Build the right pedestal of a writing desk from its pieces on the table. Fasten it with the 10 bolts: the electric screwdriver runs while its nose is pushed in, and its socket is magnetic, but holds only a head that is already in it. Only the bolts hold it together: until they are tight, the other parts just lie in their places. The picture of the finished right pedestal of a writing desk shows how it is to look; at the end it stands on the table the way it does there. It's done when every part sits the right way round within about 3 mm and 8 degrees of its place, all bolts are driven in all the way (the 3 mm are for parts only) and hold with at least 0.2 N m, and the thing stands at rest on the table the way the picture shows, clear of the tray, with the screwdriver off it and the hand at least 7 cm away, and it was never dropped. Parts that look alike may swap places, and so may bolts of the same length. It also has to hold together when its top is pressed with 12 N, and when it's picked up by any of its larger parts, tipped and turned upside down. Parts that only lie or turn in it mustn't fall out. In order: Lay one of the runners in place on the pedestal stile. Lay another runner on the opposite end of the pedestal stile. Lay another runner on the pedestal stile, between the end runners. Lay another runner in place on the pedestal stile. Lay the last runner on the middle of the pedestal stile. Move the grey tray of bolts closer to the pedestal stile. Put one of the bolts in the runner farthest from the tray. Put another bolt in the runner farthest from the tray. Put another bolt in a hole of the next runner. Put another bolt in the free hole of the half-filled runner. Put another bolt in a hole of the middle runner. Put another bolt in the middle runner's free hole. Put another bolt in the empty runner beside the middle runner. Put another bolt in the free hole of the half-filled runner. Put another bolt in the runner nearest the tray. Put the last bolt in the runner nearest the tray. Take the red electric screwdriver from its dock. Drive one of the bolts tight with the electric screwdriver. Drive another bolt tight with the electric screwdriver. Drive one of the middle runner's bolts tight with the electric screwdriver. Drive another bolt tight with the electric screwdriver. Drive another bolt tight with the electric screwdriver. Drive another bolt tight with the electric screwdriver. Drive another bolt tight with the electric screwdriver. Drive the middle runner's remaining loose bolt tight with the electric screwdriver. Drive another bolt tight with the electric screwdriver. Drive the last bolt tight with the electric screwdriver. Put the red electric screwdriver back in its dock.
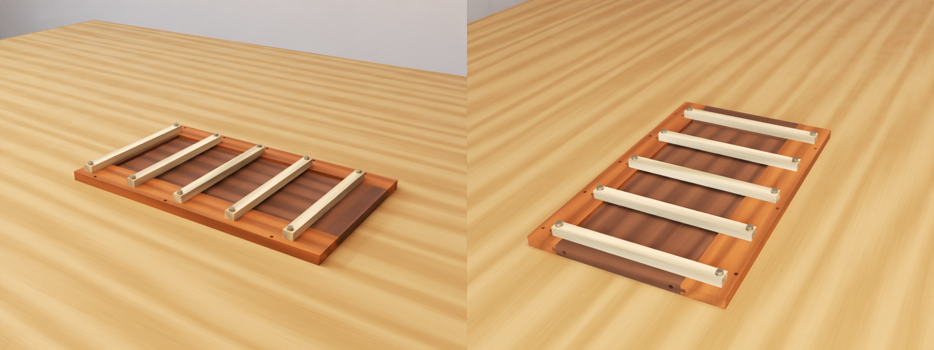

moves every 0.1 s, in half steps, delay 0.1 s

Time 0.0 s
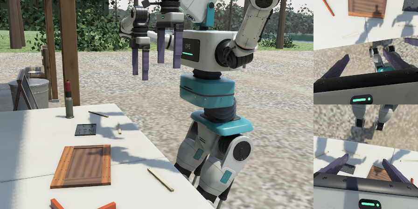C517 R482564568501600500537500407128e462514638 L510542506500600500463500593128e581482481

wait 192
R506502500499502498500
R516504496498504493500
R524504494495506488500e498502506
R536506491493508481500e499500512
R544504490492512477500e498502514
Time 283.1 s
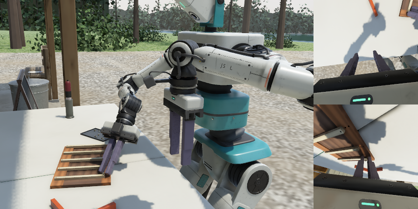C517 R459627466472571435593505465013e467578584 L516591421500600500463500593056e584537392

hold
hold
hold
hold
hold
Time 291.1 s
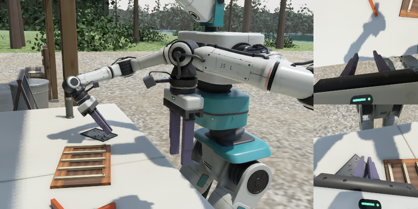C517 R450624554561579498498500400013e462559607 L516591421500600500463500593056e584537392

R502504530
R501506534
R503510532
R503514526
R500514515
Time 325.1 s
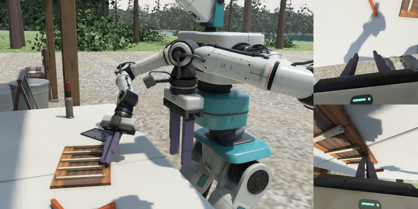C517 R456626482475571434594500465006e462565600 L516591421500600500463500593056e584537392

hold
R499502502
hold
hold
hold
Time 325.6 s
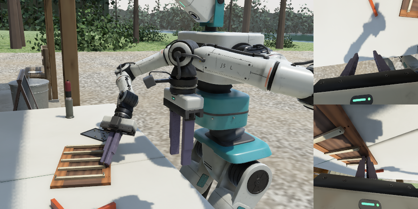C517 R456627482475571434594500465006e462565600 L516591421500600500463500593056e584537392

hold
hold
hold
R500502500501500502514
R500502500501500502507
R500502500500500500500
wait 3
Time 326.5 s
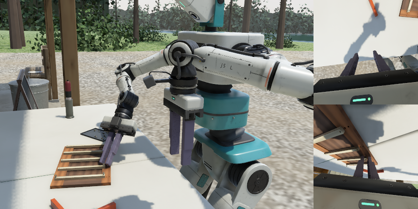C517 R456627482474571434594501465013e463565600 L516591421500600500463500593056e584537392

hold
hold
hold
hold
hold
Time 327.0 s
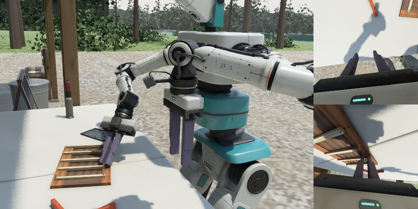C517 R456627482474571434594501465013e463565600 L516591421500600500463500593056e584537392

hold
hold
hold
hold
hold
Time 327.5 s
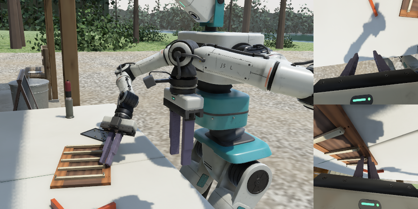C517 R456627482474571434594501465013e463565600 L516591421500600500463500593056e584537392

hold
hold
hold
hold
hold
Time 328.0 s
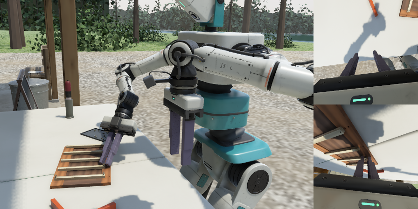C517 R456627482474571434594501465013e463565600 L516591421500600500463500593056e584537392

hold
hold
hold
hold
hold
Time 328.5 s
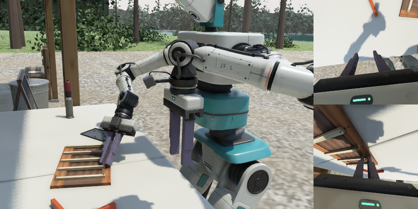C517 R456627482474571434594501465013e463565600 L516591421500600500463500593056e584537392

hold
hold
hold
hold
hold
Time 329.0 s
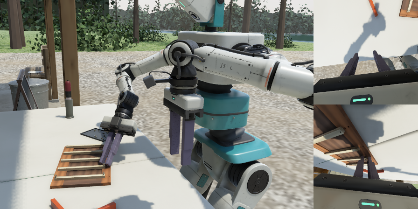C517 R456627482474571434594501465013e463565600 L516591421500600500463500593056e584537392

hold
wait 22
R502498501
R501494502
R500488506501502498500
R501482511499502496500
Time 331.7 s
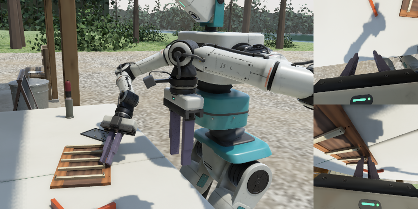C517 R456626483474571434593501464013e463565600 L516591421500600500463500593056e584537392

R498474520497506489500
R492470535496516476500
R489470547496524462500
R484472558495534451500e508458554
R479474567495540443500
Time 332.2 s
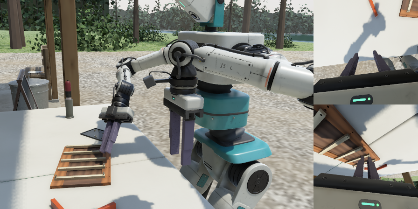C517 R455619492481574436585479451013e463560608 L516591421500600500463500593056e584537392

R475480572498542439500
R474488576501544438500
R476494578503546437500
R476498578505548437500
R476500576509548440500
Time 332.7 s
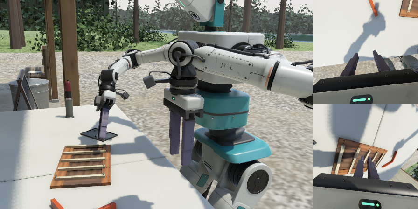C517 R448615513499580440532443424013e468550623 L516591421500600500463500593056e585536392

R476502576511548441500
R476504578513548441500
R474506578516548442500
R474510576518548443500
R475516572520548445500
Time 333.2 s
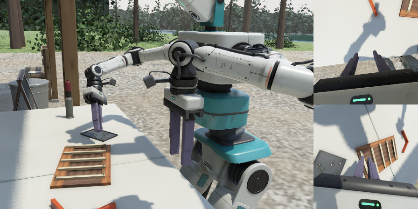C517 R441615534519582445463454419013e473548630 L516591421500600500463500593056e585536392

R476524570524546446500e489498488
R478528562522540452500
R482528549519532462500
R490528537516524473500
R494522521510514486500
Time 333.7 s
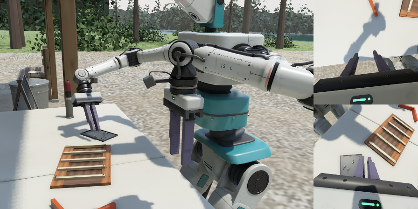C517 R435622550535579450423494437013e470549627 L516591421500600500463500593056e584537392

R497514510505506495500
R499506504502502499500
hold
hold
hold
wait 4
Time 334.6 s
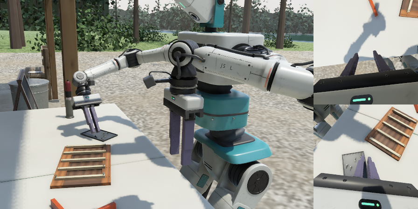C517 R434624553536579451420500440013e470550626 L516591421500600500463500593056e584537392

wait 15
R503500503
R509502507
R516504511
R525506515500498500500
R528508518
R528510520
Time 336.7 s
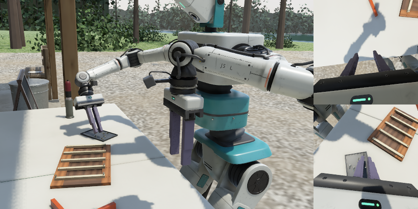C517 R438625555536579451420500440013e472549629 L516591421500600500463500593056e584537392

R522512517
R514514510500498500500
R507514504
R502512501
R500510500
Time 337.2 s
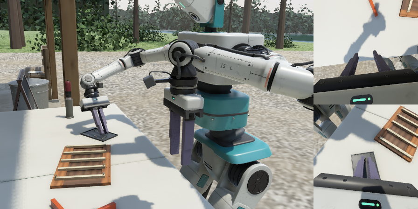C517 R443628558537580452421500439013e475549633 L516591421500600500463500593056e584537392

R500508500
hold
hold
R500500500500500500487
hold
hold
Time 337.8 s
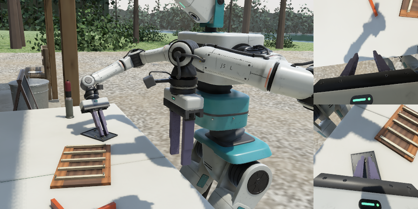C517 R443630558537580452421500439013e475550632 L516591421500600500463500593056e584537392

hold
hold
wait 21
R500494500
R501486498498498501500
R497474489494492507500
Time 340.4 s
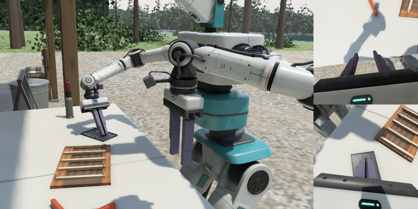C517 R443629558537579452421499439006e475550632 L516591421500600500463500593056e584537392

R494466477490482512500
R488460461484470520500
R484458446477462531500e487490486
R482460439473454536500
R480464432472450540500
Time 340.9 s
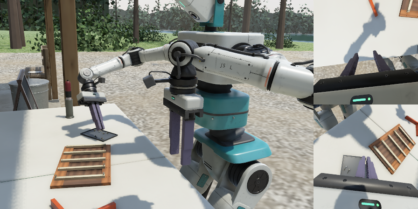C517 R440619548534579449442475423006e473548631 L516591421500600500463500593056e584537392

R477472427471450544500
R478480425471450544500
R478488423473450544500
R477494421474450547500
R477498421474450547500
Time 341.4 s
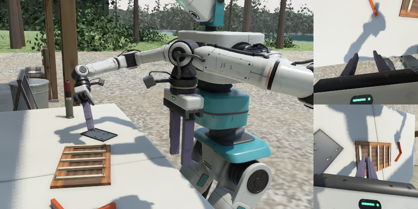C517 R434613528528577443501441420006e467551622 L516591421500600500463500593056e584536392

R477500421476450547500e476514452
R477500421476450549500
R477498421478450550500
R477502421480452550500
R477504421479452552500
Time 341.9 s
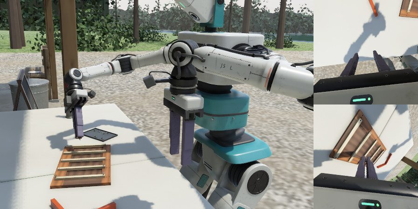C517 R428613506522575438563440450006e461556607 L516591421500600500463500593056e584537392

R476510423479452552500
R474514424481452553500e493514438
R477520427483454551500
R478524429483458551500
R483528443486464544500
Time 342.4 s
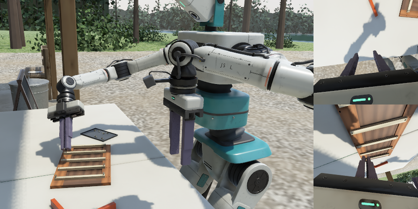C517 R421617485515572433597476496006e459560590 L516591421500600500463500593056e584537392

R485524456490472535500
R491520473494484521500
R496516486497492512500
hold
R498502499
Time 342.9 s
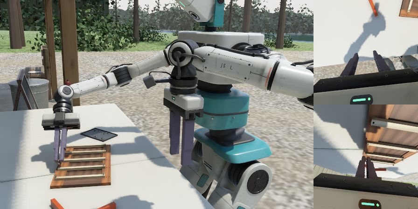C517 R418623476512571430599499516006e460565579 L516591421500600500463500593056e584537392

hold
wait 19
R500502500
R502504501
R501506502
R499508502
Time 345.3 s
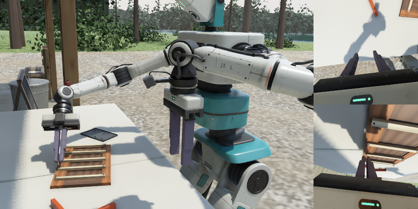C517 R418623476512571430599499516006e460565579 L516591421500600500463500593056e584537392

R499510502502500501500
R500510500
R500510500
R502508501
R502506501
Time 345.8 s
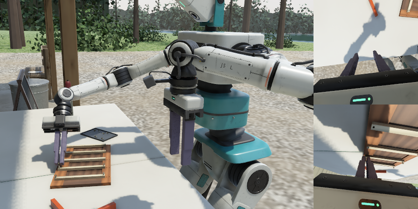C517 R418626476512571431599499516006e460566578 L516591421500600500463500593056e584537392

R500504500
R500506500
hold
hold
hold
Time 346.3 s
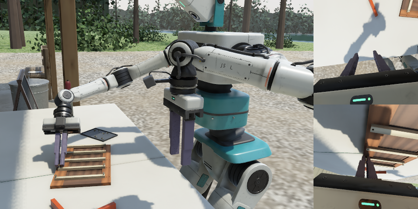C517 R418627476512571431599499516006e461567578 L516591421500600500463500593056e584537392

hold
hold
hold
hold
R500502500
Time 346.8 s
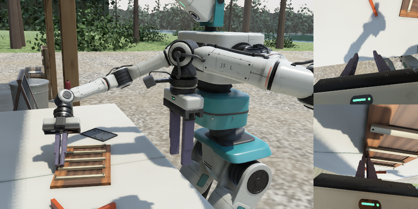C517 R418627476512571431599499516006e461567578 L516591421500600500463500593056e584537392

R500504500500500500514
R500502500500500500507
hold
hold
hold
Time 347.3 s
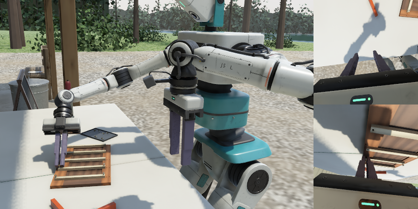C517 R418627476512571431599499516007e461567578 L516591421500600500463500593056e584537392

hold
hold
hold
hold
hold
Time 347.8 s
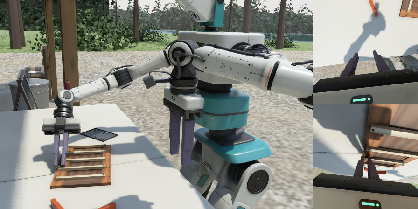C517 R418627476512571431599499516013e461567578 L516591421500600500463500593056e584537392

hold
hold
hold
hold
hold
